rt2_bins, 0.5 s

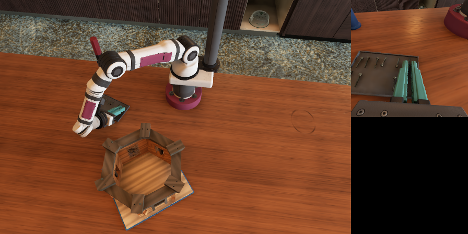R 122 -273 17, -77 29 -57, 35 94 0, 6. Camera 707 46 936, -53 -6 -85, -12 99 0

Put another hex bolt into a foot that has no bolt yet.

0 144 134 173 118 101 127 255
